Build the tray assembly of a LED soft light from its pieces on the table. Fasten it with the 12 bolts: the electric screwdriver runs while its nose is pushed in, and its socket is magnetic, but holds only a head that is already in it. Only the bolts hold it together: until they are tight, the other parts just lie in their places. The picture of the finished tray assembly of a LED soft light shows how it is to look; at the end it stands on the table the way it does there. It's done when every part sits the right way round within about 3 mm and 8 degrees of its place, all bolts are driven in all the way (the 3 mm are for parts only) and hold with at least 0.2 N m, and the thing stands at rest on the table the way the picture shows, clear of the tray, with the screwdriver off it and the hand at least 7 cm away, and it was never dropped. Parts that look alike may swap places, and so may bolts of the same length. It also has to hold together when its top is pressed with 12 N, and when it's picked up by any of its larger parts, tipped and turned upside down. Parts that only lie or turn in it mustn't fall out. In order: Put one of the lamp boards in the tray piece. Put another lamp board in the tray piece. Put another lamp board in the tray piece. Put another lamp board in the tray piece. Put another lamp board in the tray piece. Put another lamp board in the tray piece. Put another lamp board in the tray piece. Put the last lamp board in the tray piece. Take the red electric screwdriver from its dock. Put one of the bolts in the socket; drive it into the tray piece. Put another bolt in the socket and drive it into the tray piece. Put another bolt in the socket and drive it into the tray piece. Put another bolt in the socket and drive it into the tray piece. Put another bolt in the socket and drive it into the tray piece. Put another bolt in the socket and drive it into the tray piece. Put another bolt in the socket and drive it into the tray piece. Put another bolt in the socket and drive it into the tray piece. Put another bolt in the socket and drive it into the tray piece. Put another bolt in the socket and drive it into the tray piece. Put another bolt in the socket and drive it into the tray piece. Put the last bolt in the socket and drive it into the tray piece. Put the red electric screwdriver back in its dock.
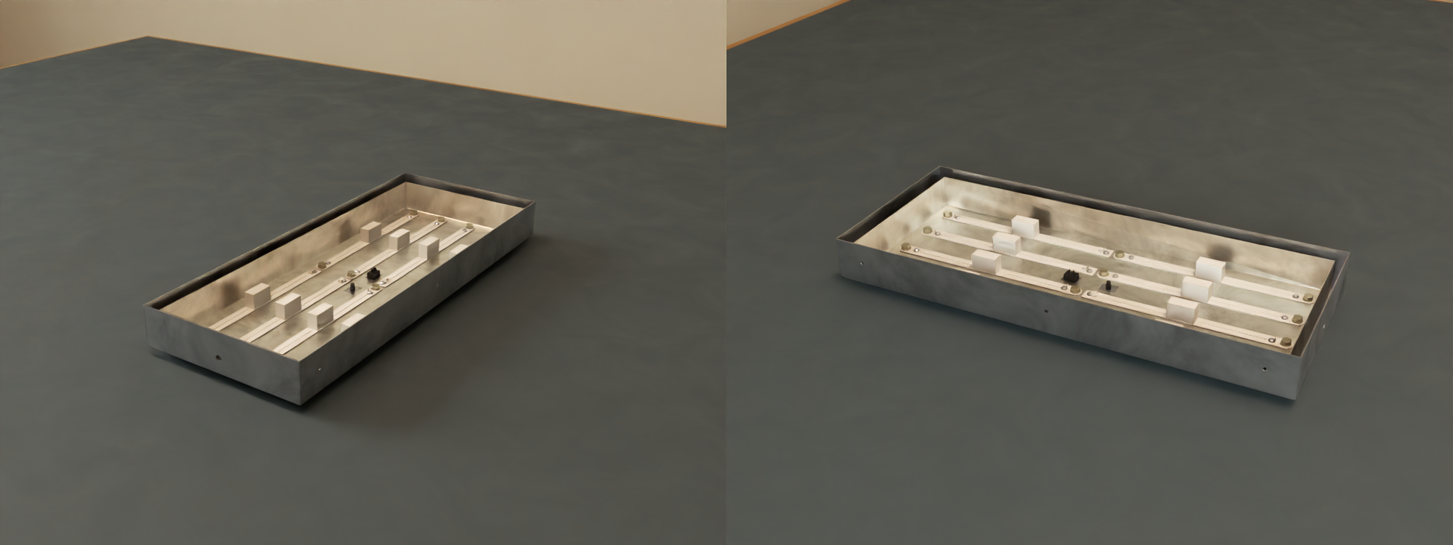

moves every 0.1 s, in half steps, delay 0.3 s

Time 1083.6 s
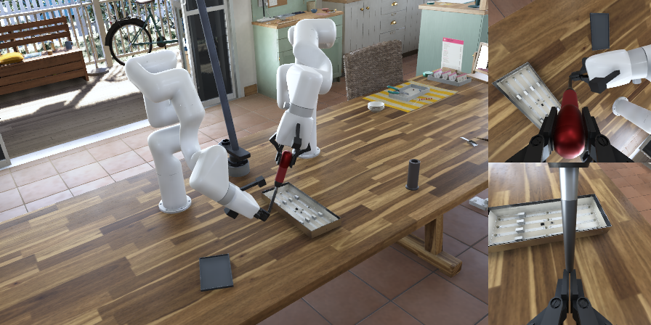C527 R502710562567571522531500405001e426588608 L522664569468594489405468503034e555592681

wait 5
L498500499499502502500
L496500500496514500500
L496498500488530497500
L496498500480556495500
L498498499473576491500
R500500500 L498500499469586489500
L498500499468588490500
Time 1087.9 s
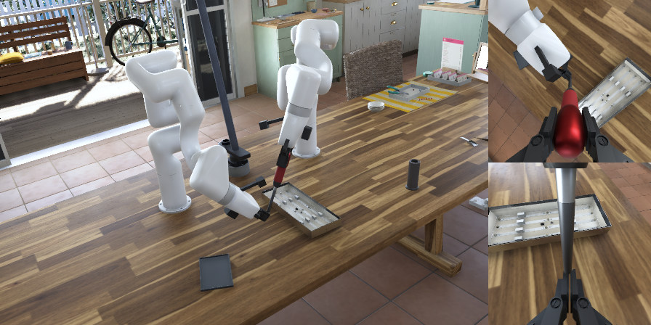C527 R502710562567571522531500405001e426588607 L520664569467594489526520594034e557593680

L503500499531412511500
L498500499529414510500
L500502500531412511500
L502500501531414511500
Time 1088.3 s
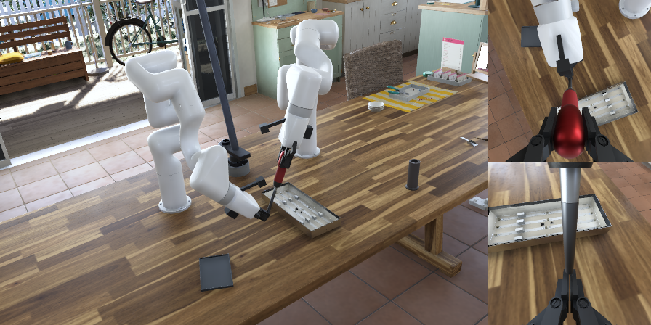C527 R502710562567570523532500405001e426588607 L521664568467594489471501596034e556593680

L502502501531412511500
L500500500529414510500
L499500502532414510500
L500500500521440508500
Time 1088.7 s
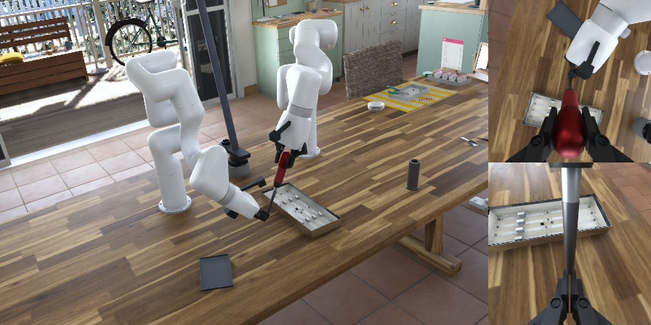C527 R502710562567571523532500405001e426588607 L521664568467594489419478555034e555593680

L500500500510474503500
L499500502502494501500
hold
hold
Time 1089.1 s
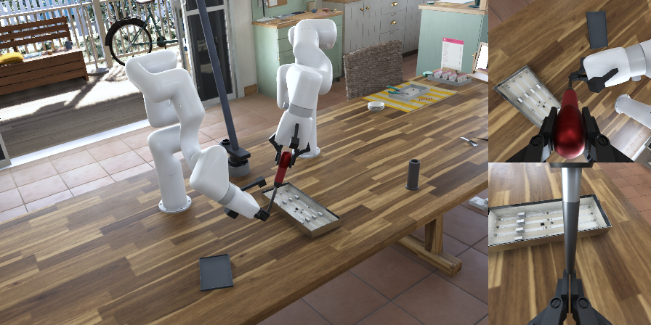C527 R502710562567571522532500405001e426588607 L521664568467594489405468506034e555593680

hold
hold
hold
hold
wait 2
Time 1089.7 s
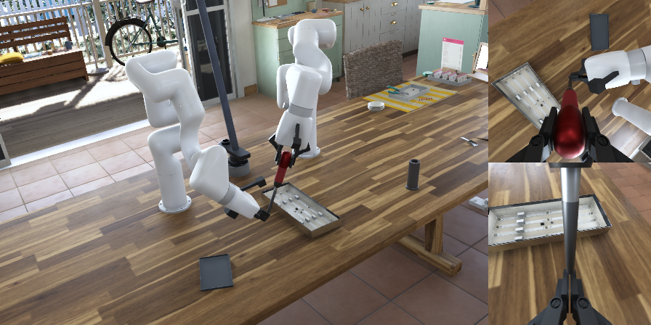C527 R502710562567571522532500405001e426588607 L521664568468594489405468503034e555593681

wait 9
R498502499
R497508498
R493516496
R490520497
R490524497
R492524498
R493520500
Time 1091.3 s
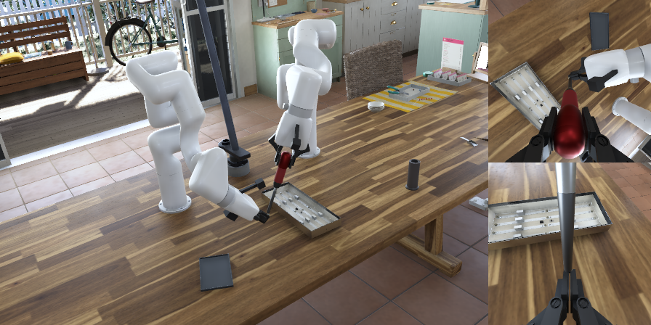C527 R501712562567570523532500405001e428589605 L521664569467594489405467503034e555593680

R496510500
hold
hold
hold
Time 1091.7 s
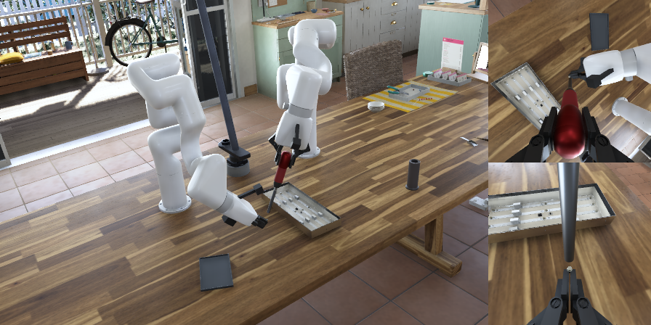C527 R499716561567570523532500405001e429590602 L521664568467594489405467503034e555593680

R500500500
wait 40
R500498500
R503486502
R506472501
R508472502
R506482501
R505486503
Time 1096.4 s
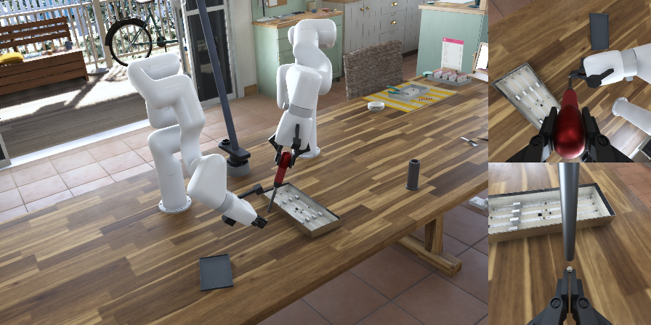C527 R500714561568570522531500405001e428589604 L521664568467594489405467503034e555593680

R503488499
R502494501
hold
R502498501
